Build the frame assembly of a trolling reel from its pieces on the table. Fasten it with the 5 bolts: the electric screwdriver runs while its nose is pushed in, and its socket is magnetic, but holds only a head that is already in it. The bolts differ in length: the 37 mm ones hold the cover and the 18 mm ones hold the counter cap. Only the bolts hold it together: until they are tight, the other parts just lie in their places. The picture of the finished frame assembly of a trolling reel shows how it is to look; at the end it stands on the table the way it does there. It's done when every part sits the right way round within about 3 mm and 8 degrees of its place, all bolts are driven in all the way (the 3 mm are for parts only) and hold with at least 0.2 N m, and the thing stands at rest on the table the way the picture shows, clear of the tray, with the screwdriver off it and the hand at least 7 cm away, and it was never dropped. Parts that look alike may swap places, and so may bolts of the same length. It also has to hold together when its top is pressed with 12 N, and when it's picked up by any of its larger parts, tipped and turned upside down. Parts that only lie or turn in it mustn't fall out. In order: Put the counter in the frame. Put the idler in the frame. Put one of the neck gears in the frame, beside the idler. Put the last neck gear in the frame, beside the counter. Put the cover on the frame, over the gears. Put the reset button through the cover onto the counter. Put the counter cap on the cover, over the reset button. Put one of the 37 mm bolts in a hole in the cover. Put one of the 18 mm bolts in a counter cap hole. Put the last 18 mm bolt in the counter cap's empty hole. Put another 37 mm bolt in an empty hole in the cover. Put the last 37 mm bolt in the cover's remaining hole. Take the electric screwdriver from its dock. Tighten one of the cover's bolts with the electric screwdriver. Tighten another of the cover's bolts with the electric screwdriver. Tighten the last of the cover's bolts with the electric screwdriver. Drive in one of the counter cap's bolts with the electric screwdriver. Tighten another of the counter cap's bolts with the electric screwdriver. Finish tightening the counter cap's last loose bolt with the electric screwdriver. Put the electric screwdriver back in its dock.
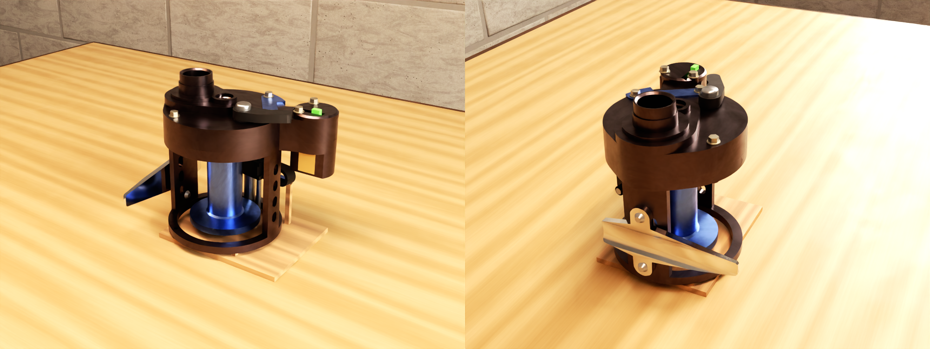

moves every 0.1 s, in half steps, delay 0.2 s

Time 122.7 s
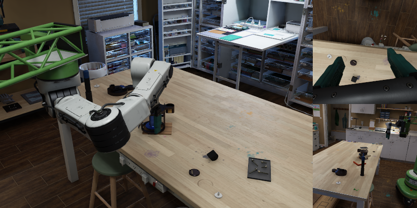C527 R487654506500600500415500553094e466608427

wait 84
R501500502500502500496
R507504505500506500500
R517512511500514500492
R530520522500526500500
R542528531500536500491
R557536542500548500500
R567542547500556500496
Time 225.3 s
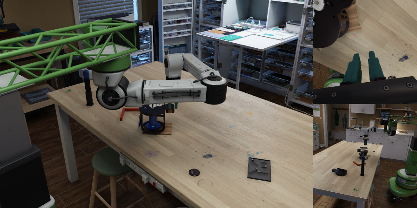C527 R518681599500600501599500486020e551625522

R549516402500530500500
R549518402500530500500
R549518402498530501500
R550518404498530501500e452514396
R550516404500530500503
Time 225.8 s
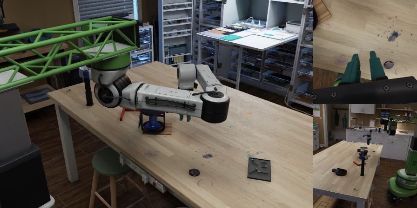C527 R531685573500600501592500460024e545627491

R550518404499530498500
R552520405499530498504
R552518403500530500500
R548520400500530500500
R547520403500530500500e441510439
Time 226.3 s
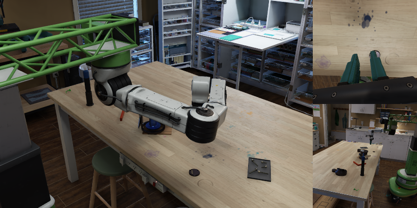C527 R544690548500600500577500437028e531629466

R548516405498530501500
R548514405498530501500
R548514405499530498503
R548518405499530498500
R550520404500530500504e460512474
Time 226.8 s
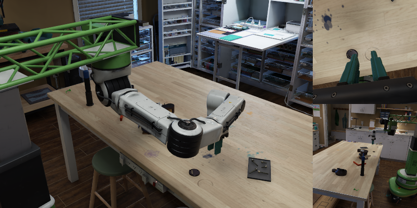C527 R557695523499600500557501418028e517631451

R549518402500530500500
R548516400499530498500
R549516402499530498500
R550518404500530500500
R550518404500530500505
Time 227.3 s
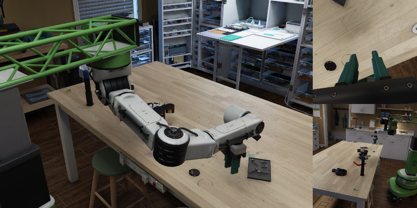C527 R569700498500600500533500406032e507633444

R549516402499530498500
R546520410499528498497
R543524421499526498500e512518509
R534528438497520499500
R524528452497516499500
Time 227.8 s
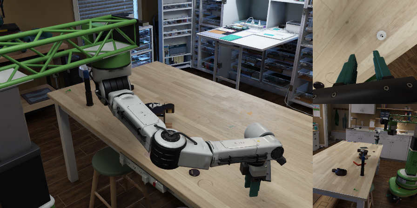C527 R582705473500600501507501400037e506635444

R515526469500510500500
R508526482
R503518494
R502508499499500498500
hold
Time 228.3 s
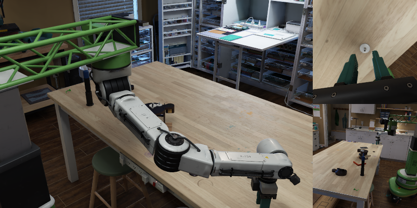C527 R588712461499600501494501400034e508639446

hold
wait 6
R498502501500500500492
R496510502
R495520503
R492532502
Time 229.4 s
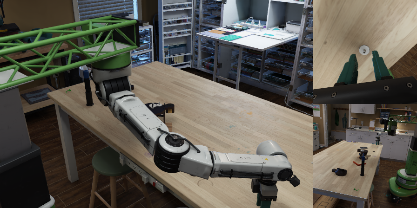C527 R588713461500600500494500400034e508639446

R489542501
R492540502500500500492
R495532503
R498522501
R497516499
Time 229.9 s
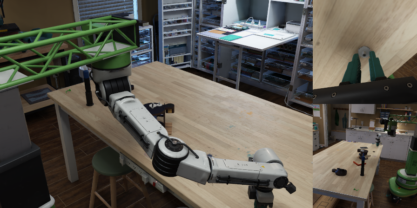C527 R586721462500600500494500400018e507644447

R500508500
R500504500
R500502500
R500504500
R500502500500500500492
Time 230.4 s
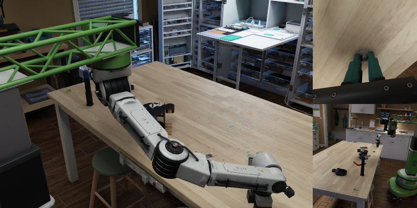C527 R586725462500600500494500400018e507646448

hold
hold
hold
hold
R500502500500500500497
hold
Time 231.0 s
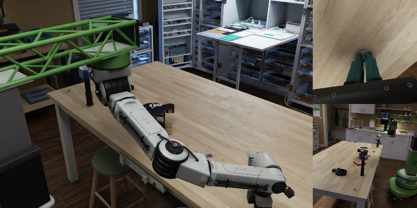C527 R586726462500600500494500400009e507646448

R500502500500500500497
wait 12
R500498500
R498492501
R497482504
R494474510500498500500
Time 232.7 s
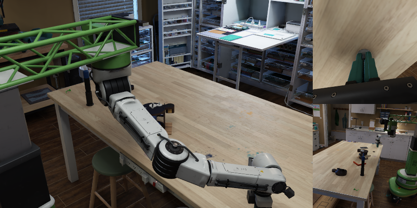C527 R586726461500600500494500400007e507646448

R489468522500496500500
R482464537500492500500
R475462555500488500500
R466466571500486500500
R460472581500484500500
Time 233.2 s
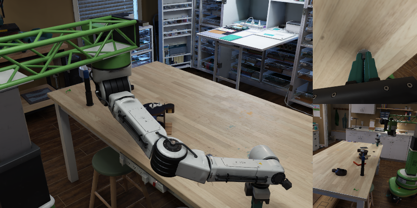C527 R584719466500600500497500400007e505642445

R457474588501482502500e498496496
R455474591501480502500
R454472594501480502500
R455470593500480500500
R454470594500480500500
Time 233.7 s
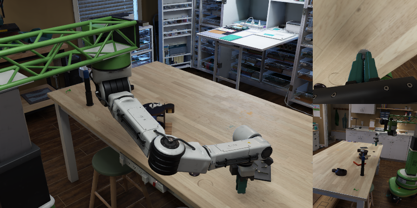C527 R573711487500600500512500401007e504639444

R454470594501480502500
R455470596501480502500e533496523
R455472596501480502500
R455476596500480500500
R455478593500480500500
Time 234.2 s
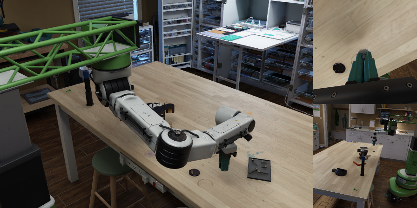C527 R562703511500600500530500405007e511636447

R457474592500482500500
R459472591501482502500
R457470592501480502500
R457470592500480500500
R456470595500480500500e558496573
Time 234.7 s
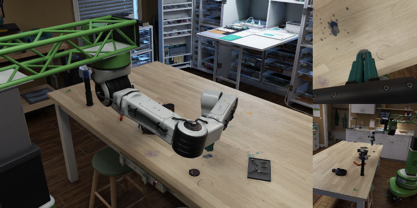C527 R550697536500600500546499411007e524634458

R458472594501480502500
R458474594501480502500
R457474592500482500500
R455474593500482500500
R455474593502480499500
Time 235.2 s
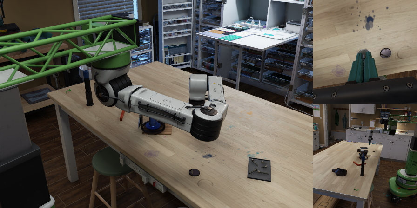C527 R539690560500600500561500421007e539632478

R456472595502480499500
R455474593500480500500
R455478593500480500500
R456482595501480502500e514496611
R457484597501482502500
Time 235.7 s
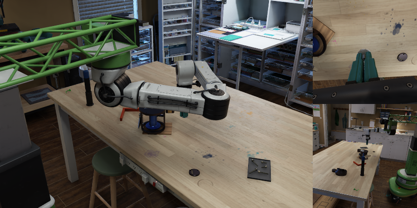C527 R528683585500600500574499433007e549628505

R457488597502480499500
R455490596502480499500
R456498595500480500500
R459500591500482500500
R463504578502484499500
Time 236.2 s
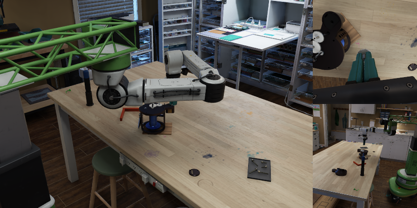C527 R516679610500600500585500447007e550625535

R469506563502486499500
R477508545500490500500
R486508528501494502500
R494506515
hold
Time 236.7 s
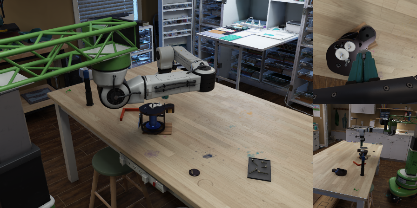C527 R508680628500600499591499459007e545625555

R500500500502500499500
hold
R500498500
hold
hold
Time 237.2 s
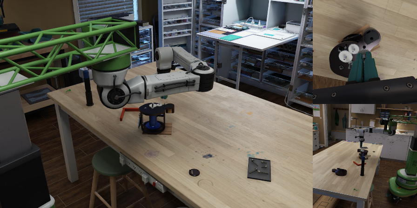C527 R507681630500600500592500460007e544626557

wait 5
R500502500
R500506500500498500500
R499512498500496500500
R499522498500494500500
R499528498500492500500
R499526498500492500500
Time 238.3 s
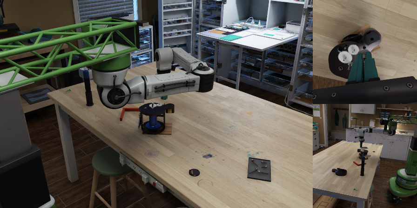C527 R507683630500600500592500462007e544626557

R497518499
R500508500500498500500
R500502500
hold
hold
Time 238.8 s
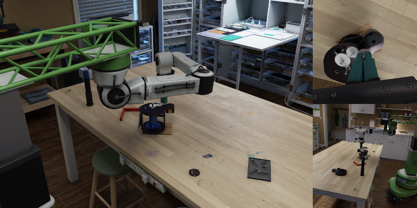C527 R507688630500600500594500466007e544629556

hold
R500500500
R501504502
R501508502
R500508500
R500508500
R499508498
R498510501
